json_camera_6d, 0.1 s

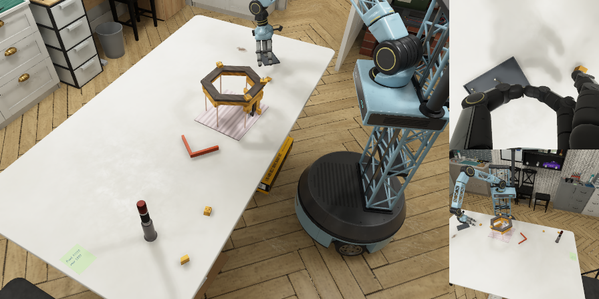R 247 -536 1987, 25 75 61, -27 66 -70, 0, tips 0 -13 158, 30 100 174, 0 9 160, -30 100 174. Base. Camera 1154, 0 -68 -73
{"arm": {"position": [0.247, -0.536, 1.987], "rotation": [0.930, -0.016, -0.368, -0.268, 0.657, -0.704], "gripper": 0.000, "thumb": [0.000, -0.013, 0.158], "index": [0.030, 0.100, 0.174], "middle": [0.000, 0.009, 0.160], "ring": [-0.030, 0.100, 0.174]}, "base": [0.000, 0.000, 0.000]}

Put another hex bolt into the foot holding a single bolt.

{"arm": {"position": [0.245, -0.526, 1.968], "rotation": [0.819, 0.032, -0.572, -0.477, 0.590, -0.651], "gripper": 0.000, "thumb": [0.000, -0.009, 0.156], "index": [0.030, 0.100, 0.174], "middle": [0.000, 0.004, 0.158], "ring": [-0.030, 0.100, 0.173]}, "base": [0.000, 0.000, 0.000]}
